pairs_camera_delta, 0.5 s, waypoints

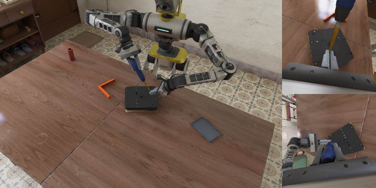R -25 -144 1181, 36 89 27, -86 21 46, 30. L 66 -9 1263, -67 28 69, 41 -64 65, 1. Base. Camera 1748, 1 -71 -70

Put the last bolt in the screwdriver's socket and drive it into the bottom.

R: position x=+2 y=+1 z=+1 rotation rx=-0.3 ry=+0.1 rz=+0.0 grip=-30 | L: position x=-4 y=-5 z=-3 rotation rx=+0.1 ry=-0.5 rz=-0.1 grip=-1 | base forward=-1 left=+0 turn_left=+0.0
